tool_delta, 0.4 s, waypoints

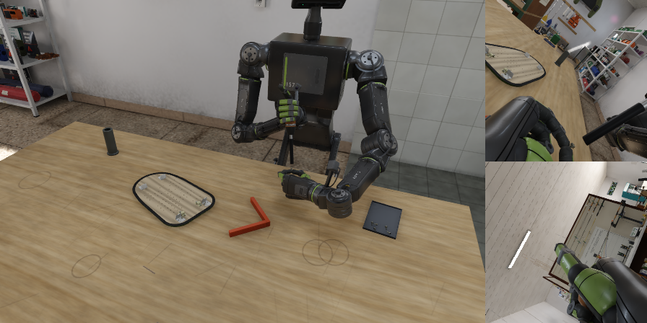R 171 391 936, 36 -48 -80, -93 -21 -30, 0, tips 66 95 80, 21 32 67, 6 29 60, -11 27 59, -29 44 74. L 158 614 906, -1 20 98, 100 0 1, 0, tips 18 -40 105, 19 -53 107, 7 -44 66, -10 -41 59, -22 -41 54. Base. Camera 728, 0 54 84, 100 0 0

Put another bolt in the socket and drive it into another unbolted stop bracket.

R500500500500500500500t498500502i500501496m499504500r500503496l500501499 L500500500t500499499i500501499m500500499r500499499l501500499 B500500500
